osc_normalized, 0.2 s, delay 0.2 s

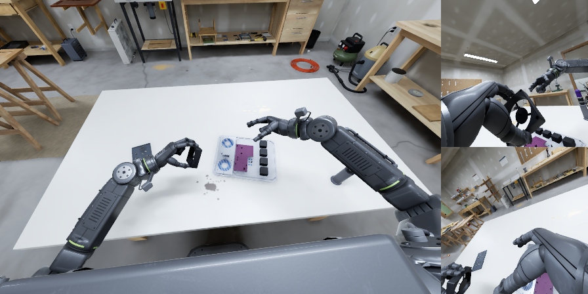R 477 -158 1039, -9 91 -40, 97 -2 -25, 80, tips 13 -8 104, 19 83 106, 5 87 105, -8 34 55, -18 33 50. L 432 61 987, 7 -85 -52, -62 36 -69, 64, tips 13 -2 105, 20 -79 105, 5 -78 105, -8 -36 47, -18 -35 43. Base. Head -6 54. Camera 125 -8 1449, 58 -6 -81, -10 -99 0

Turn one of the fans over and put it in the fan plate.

[-0.037, 0.072, 0.020, 0.164, 0.107, -0.064, -0.93, 0.000, 0.006, -0.002, 0.000, 0.000, 0.000, 0.000, 0.000, 0.000, 0.000, 0.000, 0.000, 0.000, 0.000, 0.000, 0.030, -0.078, 0.094, -0.201, -0.045, -0.041, -0.22, 0.000, 0.000, 0.000, 0.000, 0.000, 0.000, 0.000, 0.000, 0.000, 0.000, 0.000, 0.000, 0.000, 0.000, 0.000, 0.000, 0.000, 0.000, 0.000, 0.000]
